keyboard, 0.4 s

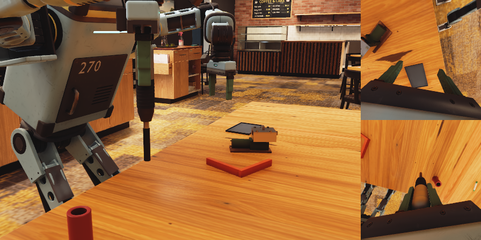R -61 73 613, -2 100 0, 3 0 -100, 32. L 143 217 1275, 0 100 1, -51 -1 86, 90. Base. Camera 369, 0 24 97, 100 1 0

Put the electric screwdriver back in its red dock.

R> x32 B -26 -62 0.2
